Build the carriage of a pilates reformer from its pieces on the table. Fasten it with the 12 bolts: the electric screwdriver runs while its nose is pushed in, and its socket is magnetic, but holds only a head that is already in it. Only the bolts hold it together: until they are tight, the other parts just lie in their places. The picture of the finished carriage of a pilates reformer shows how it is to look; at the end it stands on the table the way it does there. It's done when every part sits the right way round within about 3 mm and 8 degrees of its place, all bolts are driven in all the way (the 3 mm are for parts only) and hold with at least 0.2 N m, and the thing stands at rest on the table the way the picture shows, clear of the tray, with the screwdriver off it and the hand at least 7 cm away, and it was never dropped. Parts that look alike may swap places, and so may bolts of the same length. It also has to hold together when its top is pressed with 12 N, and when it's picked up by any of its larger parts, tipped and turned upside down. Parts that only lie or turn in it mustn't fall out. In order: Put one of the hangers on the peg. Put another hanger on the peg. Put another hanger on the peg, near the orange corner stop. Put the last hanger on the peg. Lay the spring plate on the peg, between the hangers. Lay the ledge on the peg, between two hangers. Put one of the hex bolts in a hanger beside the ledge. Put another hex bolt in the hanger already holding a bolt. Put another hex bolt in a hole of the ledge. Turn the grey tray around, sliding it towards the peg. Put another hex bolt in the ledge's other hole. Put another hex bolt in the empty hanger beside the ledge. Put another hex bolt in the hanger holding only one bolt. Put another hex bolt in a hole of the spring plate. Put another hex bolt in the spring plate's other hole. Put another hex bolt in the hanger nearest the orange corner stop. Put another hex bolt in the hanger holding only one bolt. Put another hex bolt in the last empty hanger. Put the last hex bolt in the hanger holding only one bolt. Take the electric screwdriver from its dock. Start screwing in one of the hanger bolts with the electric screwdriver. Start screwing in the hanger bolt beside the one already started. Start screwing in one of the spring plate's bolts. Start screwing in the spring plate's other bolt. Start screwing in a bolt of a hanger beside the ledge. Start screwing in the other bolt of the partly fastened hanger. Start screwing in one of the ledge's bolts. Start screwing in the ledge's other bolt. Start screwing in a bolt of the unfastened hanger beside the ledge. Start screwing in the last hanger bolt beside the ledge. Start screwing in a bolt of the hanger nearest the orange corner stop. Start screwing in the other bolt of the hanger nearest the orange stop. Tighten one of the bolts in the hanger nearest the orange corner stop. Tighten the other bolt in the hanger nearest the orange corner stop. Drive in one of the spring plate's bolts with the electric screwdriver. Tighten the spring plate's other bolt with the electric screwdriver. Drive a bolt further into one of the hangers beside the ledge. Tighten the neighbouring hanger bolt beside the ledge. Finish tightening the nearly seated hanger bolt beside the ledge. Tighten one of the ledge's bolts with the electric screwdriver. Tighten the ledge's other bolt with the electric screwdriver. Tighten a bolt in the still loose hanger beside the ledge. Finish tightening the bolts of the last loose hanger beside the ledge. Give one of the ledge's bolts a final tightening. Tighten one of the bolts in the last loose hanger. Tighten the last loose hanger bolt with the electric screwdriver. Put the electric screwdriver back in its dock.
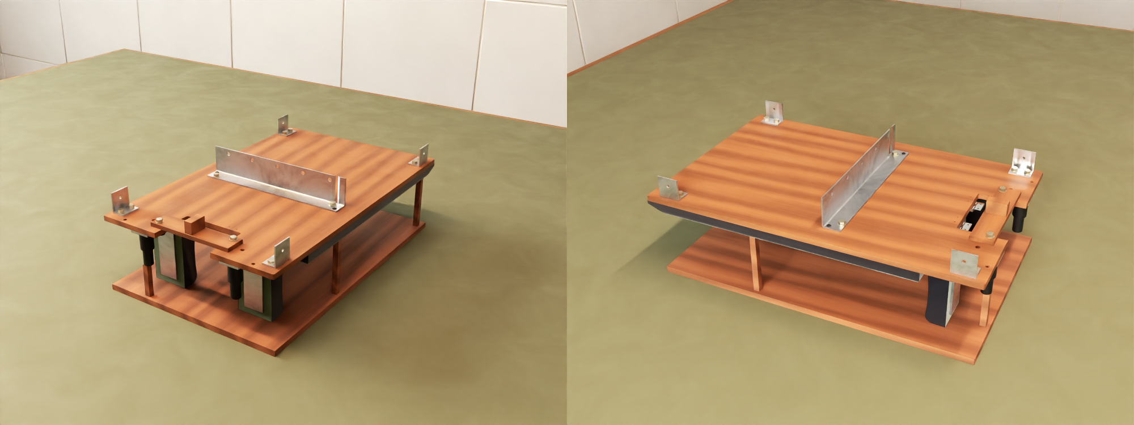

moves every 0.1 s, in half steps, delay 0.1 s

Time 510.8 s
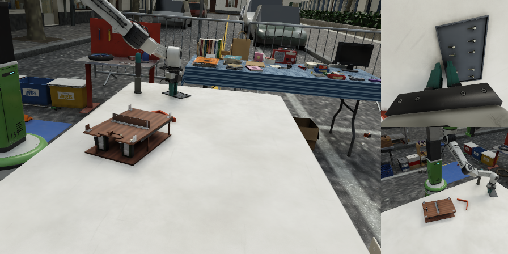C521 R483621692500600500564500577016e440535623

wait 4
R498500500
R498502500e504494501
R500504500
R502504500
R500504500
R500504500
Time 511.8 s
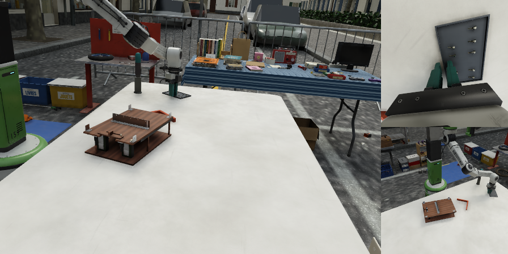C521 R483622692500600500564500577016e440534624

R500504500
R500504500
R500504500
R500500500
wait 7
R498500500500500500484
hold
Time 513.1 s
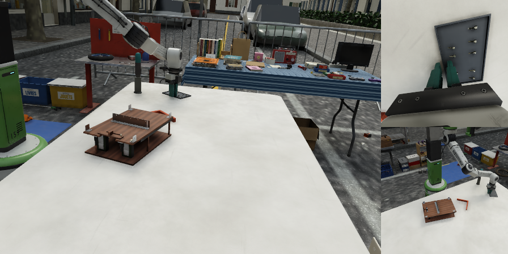C521 R483622692500600500564500577016e440534624

R498498502
hold
hold
hold
hold
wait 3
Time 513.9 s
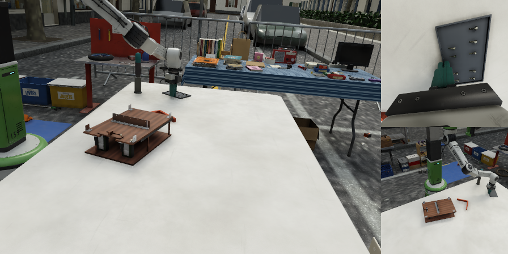C521 R483622692500600500564500577003e440534624

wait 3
R502500502500498500500
R502500498500494500500
R505500497500490500500
R507500493500486500500
R508500491500484500500
R508500491500484500500
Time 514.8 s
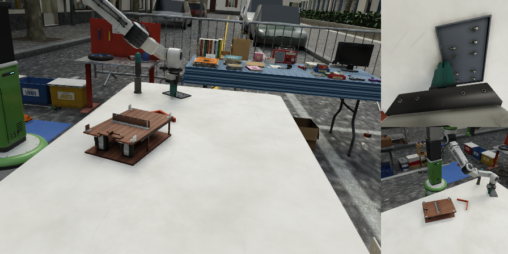C521 R483622692500600500561500579003e440534624

R506500491500484500500
R505500493498488498500
hold
hold
hold
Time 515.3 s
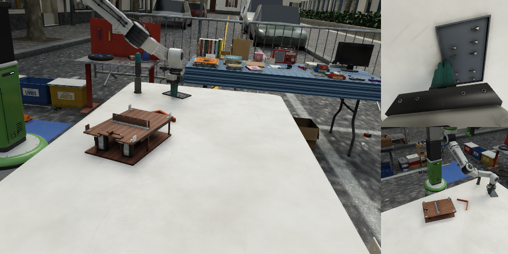C521 R484622691500600501554499584003e440533623

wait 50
R501500496498496500500
R501500494498494500500
R503498492498490500500
R506498491498484500500
R508500489498480500500
R510498488500474500500
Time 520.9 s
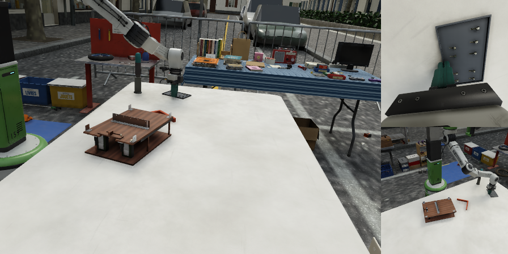C521 R485622690500600500549500587003e441533623

R513498486500468498500
R515498484498464498500e511484496
R515500486498462500500
R515500486498462500500
R514498488500462500500
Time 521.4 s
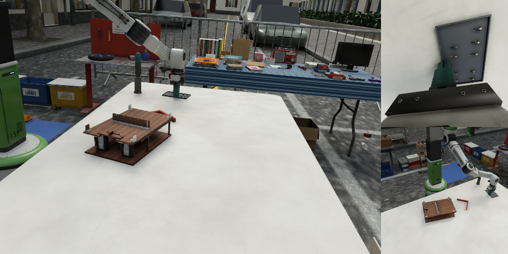C521 R488622687500600500525500597003e443530623

R516498489500460500500
R516498489500460500500
R516498491500462500500e512484500
R514498492500462500500
R514498492498462498500
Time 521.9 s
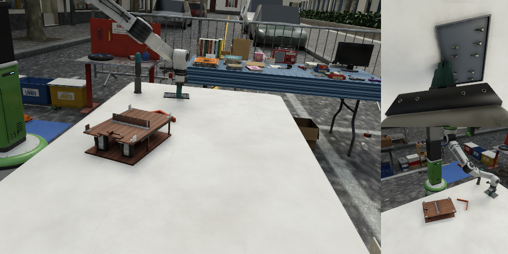C521 R492622685499600501497499600003e445528623

R514498492498460498500
R514498492500460500500
R511498494500462500500
R509498495500462500500
R509498495498460500500
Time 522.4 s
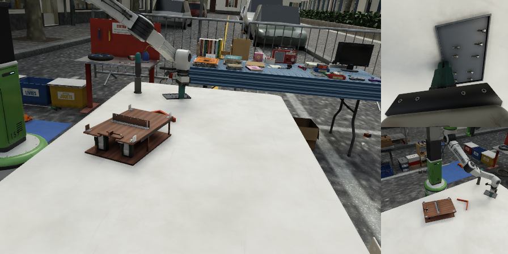C521 R496622683500600501463499593003e446526624

R509498497498460500500e506486511
R509498497500460500500
R509498497500462500500
R509498497498462500500
R506498499498462500500
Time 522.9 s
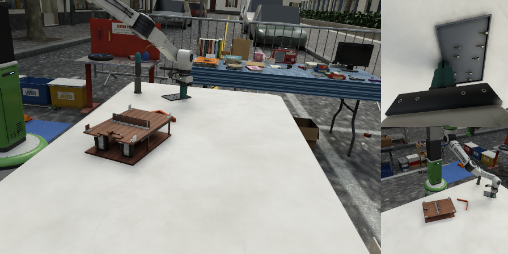C521 R498622683500600501435500576003e447524626

R504498499498462500500
R504498499500462500500
R504500499500460500500
R504500499498460500500e505490509
R502500498498460500500
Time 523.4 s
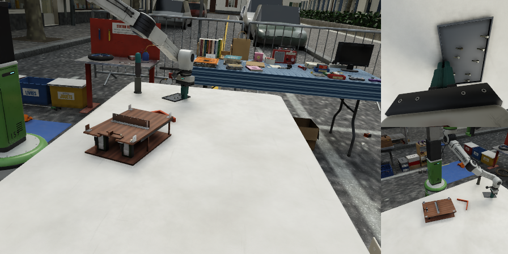C521 R500622683500600501415500552005e447523628

R502498500500460500500
R500498502500462502500
R500498502498462500500
R498498502498460500500
R498498500500460500500
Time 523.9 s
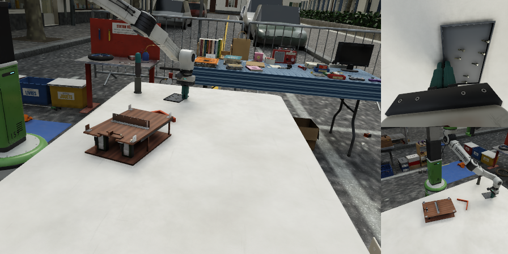C521 R500622683500600501403500526006e448521630

R496498499500460500500
R494498499498460502500e506490503
R494500499498460502500
R494500499500460502500
R492498499500460500500
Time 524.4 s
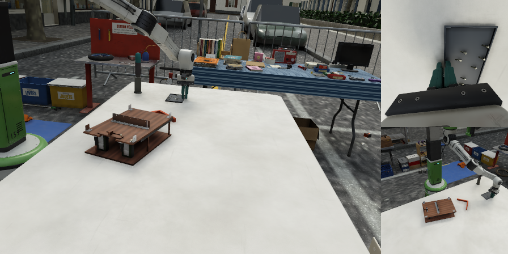C521 R500622684500600500400500491009e449520630

R490498498498460500500
R492500499498460500500
R492500499500460500500
R490500498500460500500e505492493
R488500498500460500500
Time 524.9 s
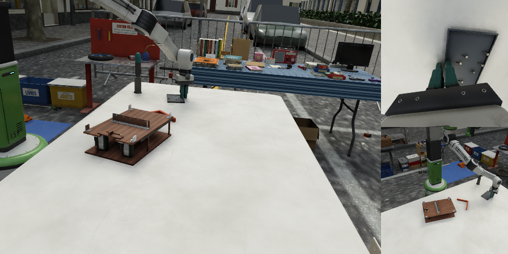C521 R499622684500600500407500463011e449520628

R488500498500460500500
R487500496500460502500
R485500493500460502500
R485496491498462500500
R487496492498462502500e505490495
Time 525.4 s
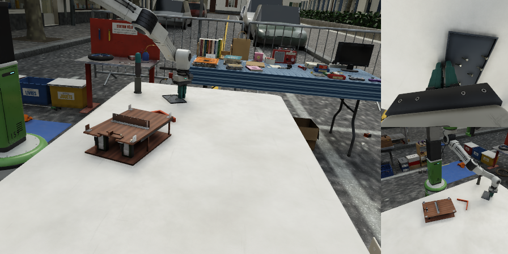C521 R495622684501600501426501433012e450519625

R491496492500466500500
R493496495500472500500
R490500496498476500500
R492500497498482502500
R496500497500488502500
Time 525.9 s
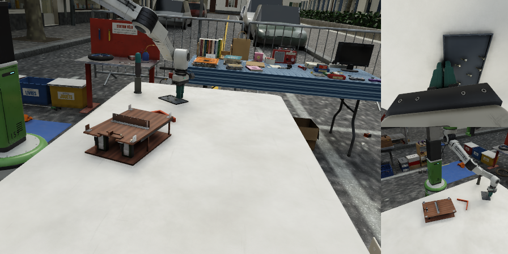C521 R493622682501600500444501417007e450517623

hold
hold
hold
hold
hold
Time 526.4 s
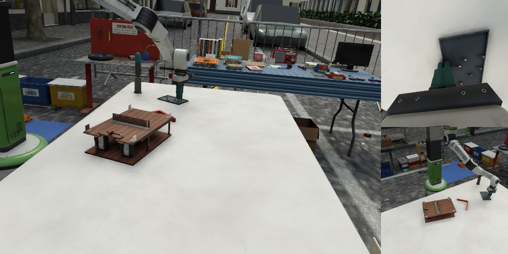C521 R493622682500600500447500415003e450517623

hold
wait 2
R500504500500496500515
R500504500500496500513
hold
hold
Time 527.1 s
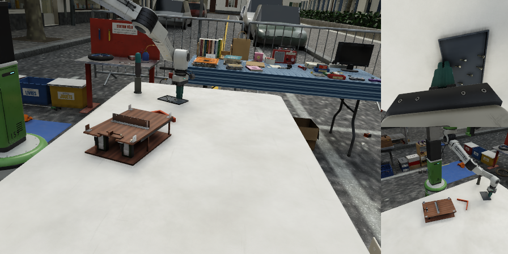C521 R493622682500600500447500415003e450517623

hold
hold
hold
R500496500
R500490500500500500522
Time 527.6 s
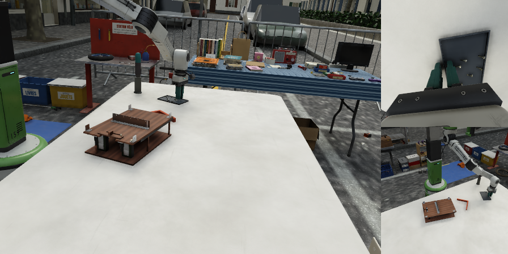C521 R493622682500600500449500414016e450517623

R500478498
R500470498e511476484
R500462498
R500462500
R500466500
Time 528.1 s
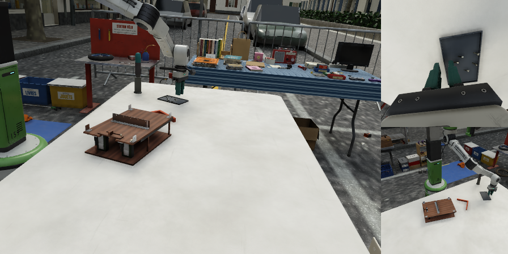C521 R493615682500600500449500414026e452513620

R498478500
R500488498
hold
hold
hold
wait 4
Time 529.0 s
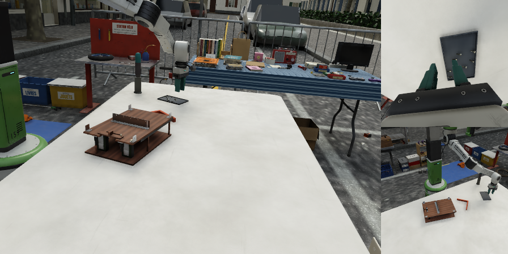C521 R493611682500600500449500414038e454510618

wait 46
R498500500501496496500
R498500498502490490500
R499500492501484482500
R500502488502474474500
R500504486504466466500
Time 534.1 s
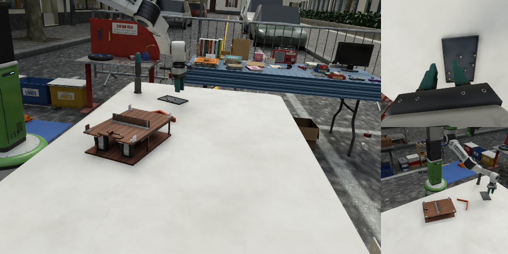C521 R493611681510600501457505410038e453510615

R500502486505462462500e493502448
R498500487505460460500
R496498487505458458500e467540433
R496494489505458458500
R498490487505460458500
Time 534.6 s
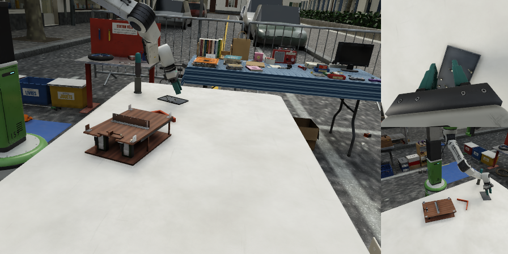C521 R492611677542590514497517401038e450513600

R500488490505460458500
R496490489507458459500
R496496489505458458500
R494506489505460458500
R492510490505460460500
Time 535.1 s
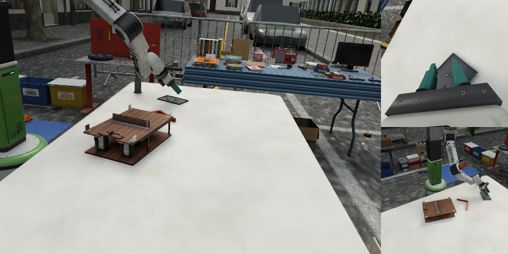C521 R491609674561571536536515408038e439523585

R492508488505462462500e414570457
R493504491505468468500e400580466
R495502493504476476500e404574481
R499502494501486484500
hold
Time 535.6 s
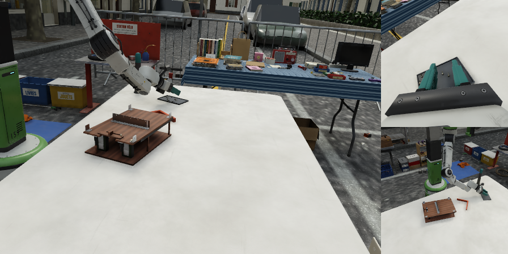C521 R489611672565548559566501425038e416541575

R500500498500498498500
hold
R500498500
hold
hold
hold
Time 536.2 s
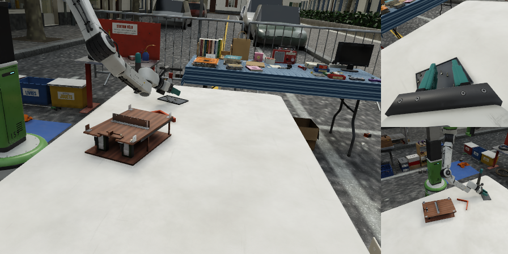C521 R489611672565547560568500426038e413543575

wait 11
R500500500500500500473
R500504500
R500510500
R500510500
R500510500
R502510498e483516507
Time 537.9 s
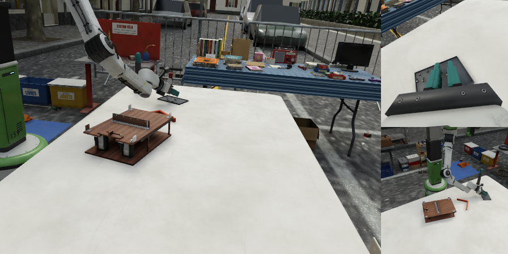C521 R489613672565547560568500426018e411545576

R500510500
R498510500
R500508500
R500508502
R500510500
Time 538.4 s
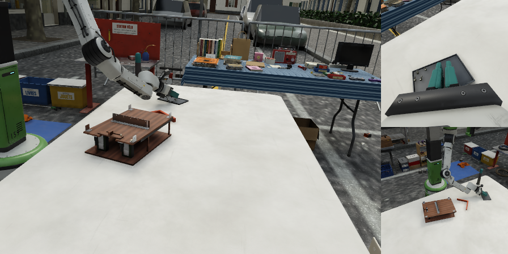C521 R489616672565547560568500426011e408549578

R500512498
R500510500e497504508
R500506502
R500504500
R500504500
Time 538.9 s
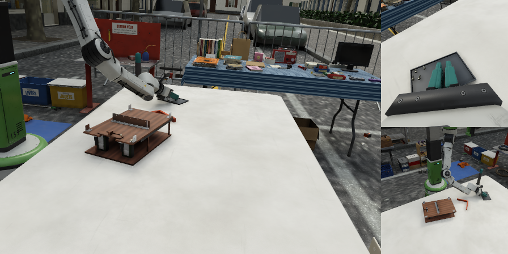C521 R489618672565547560568500426011e407550580

R498504500
R498504502
R500504500
R500506500
R500504498
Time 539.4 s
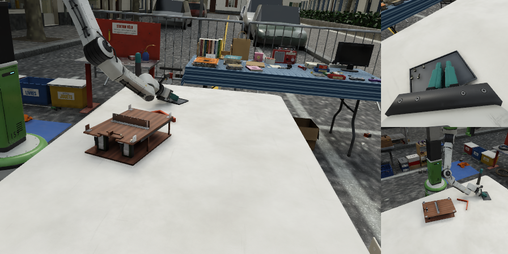C521 R489619672565547560568500426011e409549580

R500500500
R500500500
hold
hold
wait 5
R500498500
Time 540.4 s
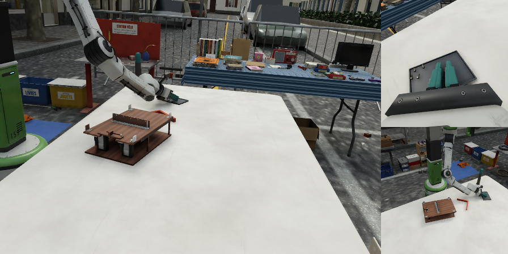C521 R489619672565547560568500426011e409549580

R500496498500500500489
hold
hold
hold
hold
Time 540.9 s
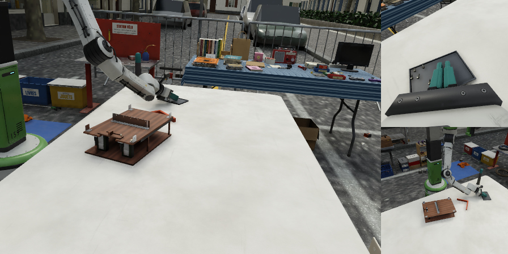C521 R489619672565547560568500426007e409549580

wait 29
R500496500
R500488500e489504496
R502474498502502500500
R507462495506506503500e493494484
R520458481511514506500
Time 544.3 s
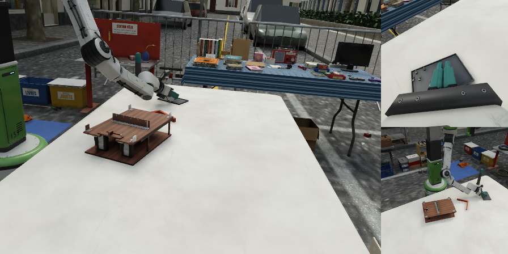C521 R489616671565547560567500426006e406550579

R535458463516526511500
R548460447526536515500
R558464433531544518500
R562470422535548518500
R563474416537550519500
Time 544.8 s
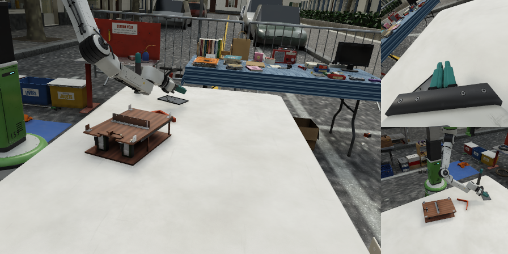C521 R500606660575544550544523413006e407546573

R560476411540550517500
R553476408540550515500
R547478407538550513500
R545480406539548511500
R539482403541548511500
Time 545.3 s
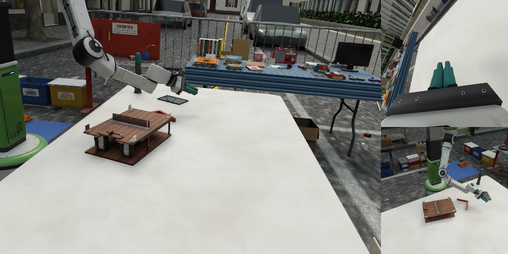C521 R516599633587542526494561421006e400548573

R531482402541550509500
R525482401541550507500
R521482402542550505500
R517482400542550505500
R512486398542550503500
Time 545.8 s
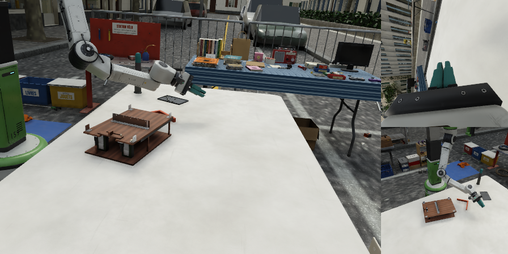C521 R523594606590543501460584462006e395552575

R506488395542550501500
R502490395540550501500
R498490396541550499500
R493490397541550497500
R489492399539550497500
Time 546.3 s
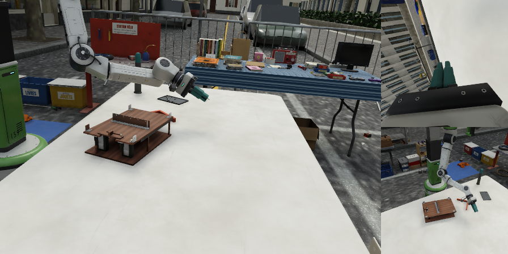C521 R524591581586547480454588512006e392556579

R483494402539550495500
R476494404538552492500
R472496404538552492500e504502503
R469498407538552492500
R465498409538552492500
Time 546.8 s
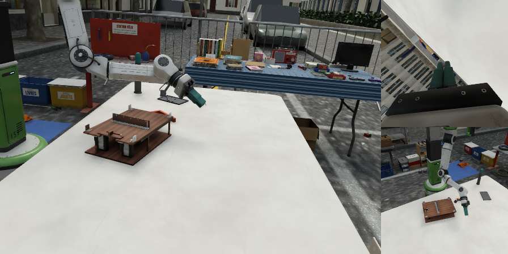C521 R518590551573555459481574565006e392558583

R471498434528540493500
R485498469513520496500
hold
hold
hold
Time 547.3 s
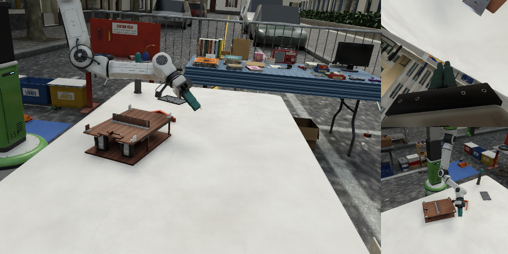C521 R513590540565559452501562579006e393557583

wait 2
R495500491502504498500
R480500464515524495500
R462500437530544491500
R452500425535552488500
R450502426533554487500e506492489
